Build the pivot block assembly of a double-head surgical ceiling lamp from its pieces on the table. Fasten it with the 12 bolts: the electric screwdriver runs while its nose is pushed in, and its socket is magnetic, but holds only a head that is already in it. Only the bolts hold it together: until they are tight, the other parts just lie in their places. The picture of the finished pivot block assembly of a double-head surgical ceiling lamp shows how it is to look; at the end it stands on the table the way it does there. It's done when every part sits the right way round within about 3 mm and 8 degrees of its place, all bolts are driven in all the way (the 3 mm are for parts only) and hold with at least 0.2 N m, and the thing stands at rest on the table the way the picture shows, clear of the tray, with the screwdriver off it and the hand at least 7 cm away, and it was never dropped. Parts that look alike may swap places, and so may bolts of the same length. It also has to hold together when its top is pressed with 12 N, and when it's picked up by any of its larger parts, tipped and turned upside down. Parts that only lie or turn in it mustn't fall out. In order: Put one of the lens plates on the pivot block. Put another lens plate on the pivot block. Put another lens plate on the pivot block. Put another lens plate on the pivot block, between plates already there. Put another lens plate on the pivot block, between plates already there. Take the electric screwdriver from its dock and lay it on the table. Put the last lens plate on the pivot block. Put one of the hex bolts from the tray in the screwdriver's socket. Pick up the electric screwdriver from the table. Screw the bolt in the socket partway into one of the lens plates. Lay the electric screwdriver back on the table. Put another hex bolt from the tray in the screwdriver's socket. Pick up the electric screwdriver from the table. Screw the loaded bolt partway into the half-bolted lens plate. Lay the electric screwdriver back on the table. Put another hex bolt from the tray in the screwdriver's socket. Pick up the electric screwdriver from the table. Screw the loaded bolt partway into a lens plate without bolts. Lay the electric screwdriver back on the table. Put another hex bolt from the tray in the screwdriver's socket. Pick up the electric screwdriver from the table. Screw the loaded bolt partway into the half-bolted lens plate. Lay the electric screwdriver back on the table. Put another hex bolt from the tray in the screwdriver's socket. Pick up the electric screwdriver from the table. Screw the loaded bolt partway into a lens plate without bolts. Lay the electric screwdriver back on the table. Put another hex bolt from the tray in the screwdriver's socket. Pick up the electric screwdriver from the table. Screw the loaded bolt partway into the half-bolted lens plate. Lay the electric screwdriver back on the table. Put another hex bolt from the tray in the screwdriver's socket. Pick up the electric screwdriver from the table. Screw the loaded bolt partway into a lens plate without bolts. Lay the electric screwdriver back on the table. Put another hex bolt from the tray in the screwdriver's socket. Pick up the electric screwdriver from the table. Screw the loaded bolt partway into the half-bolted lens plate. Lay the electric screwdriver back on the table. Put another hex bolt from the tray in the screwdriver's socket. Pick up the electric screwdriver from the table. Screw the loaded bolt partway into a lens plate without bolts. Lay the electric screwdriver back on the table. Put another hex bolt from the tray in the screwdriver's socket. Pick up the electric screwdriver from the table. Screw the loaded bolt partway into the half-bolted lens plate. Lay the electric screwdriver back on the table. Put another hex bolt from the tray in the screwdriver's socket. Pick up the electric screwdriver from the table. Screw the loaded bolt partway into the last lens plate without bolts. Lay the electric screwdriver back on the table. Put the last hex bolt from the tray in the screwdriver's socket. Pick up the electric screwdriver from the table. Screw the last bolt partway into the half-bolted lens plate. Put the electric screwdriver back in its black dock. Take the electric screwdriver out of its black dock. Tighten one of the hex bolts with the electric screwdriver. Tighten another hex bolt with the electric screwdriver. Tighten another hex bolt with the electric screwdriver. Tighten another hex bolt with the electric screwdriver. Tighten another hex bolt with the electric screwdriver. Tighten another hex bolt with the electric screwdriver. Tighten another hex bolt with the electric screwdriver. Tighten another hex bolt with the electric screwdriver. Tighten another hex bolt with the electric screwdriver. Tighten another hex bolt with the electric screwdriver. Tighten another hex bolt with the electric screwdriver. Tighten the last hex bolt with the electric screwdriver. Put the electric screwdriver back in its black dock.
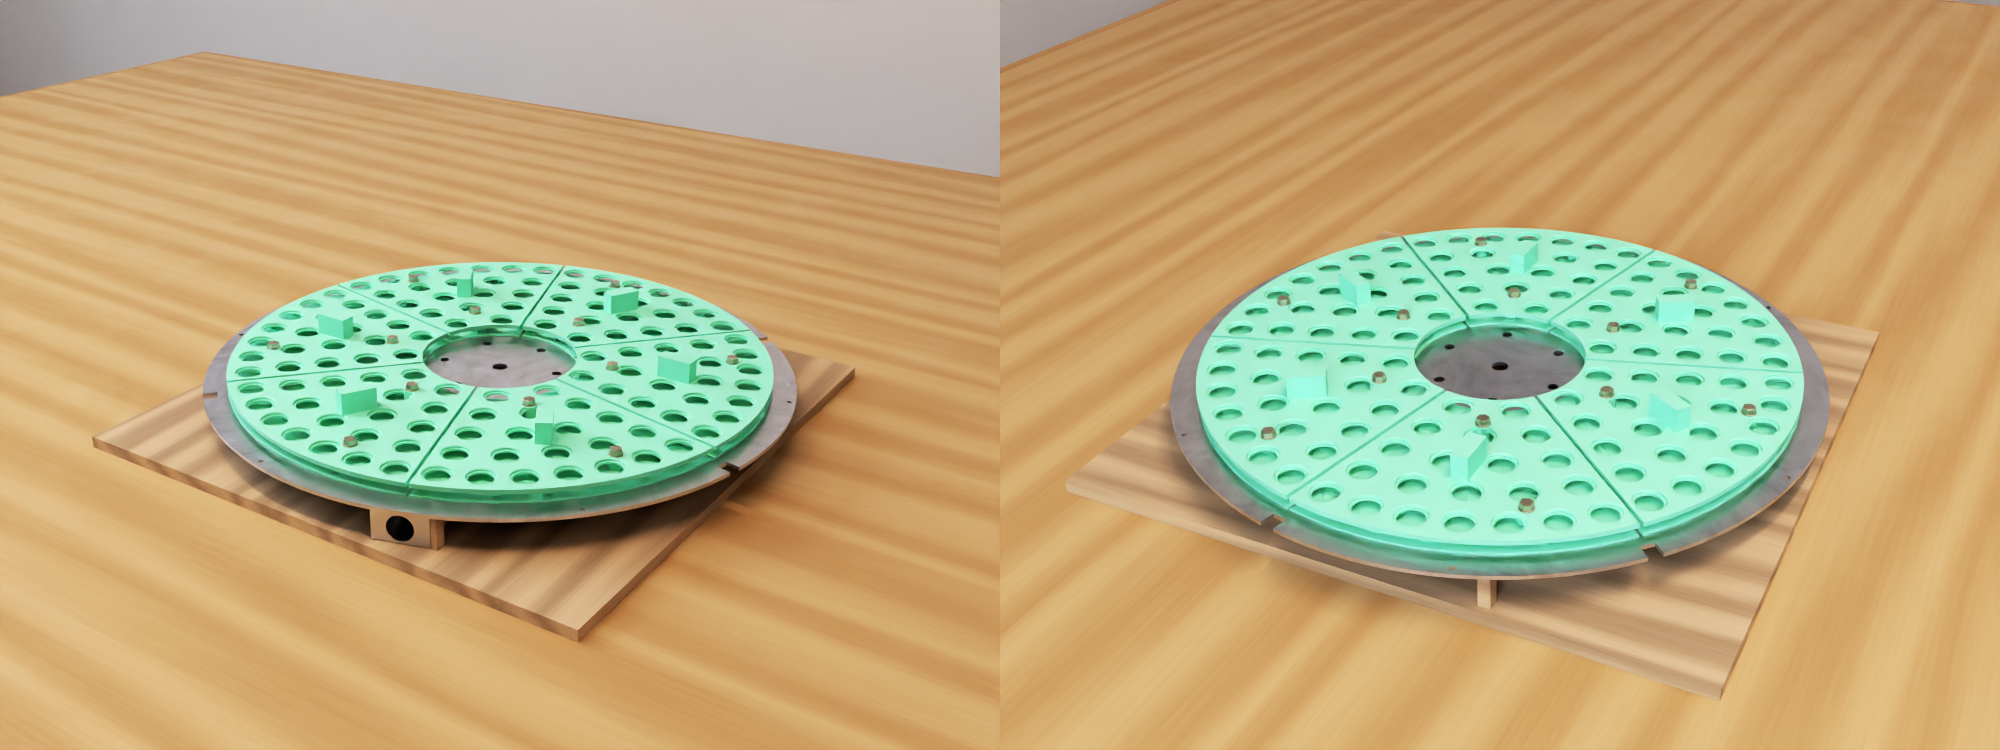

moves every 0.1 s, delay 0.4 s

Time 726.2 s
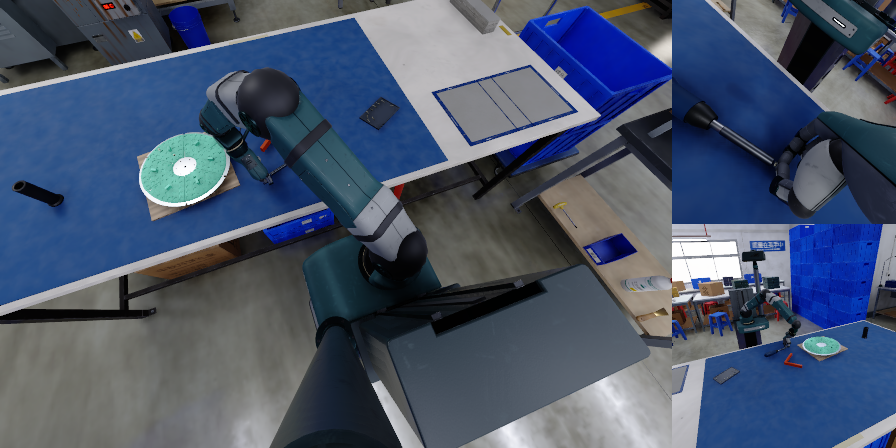C569 R439670362504596527552520417000t518541606i519553608m507545563e475563324

Ri501494496
hold
hold
hold
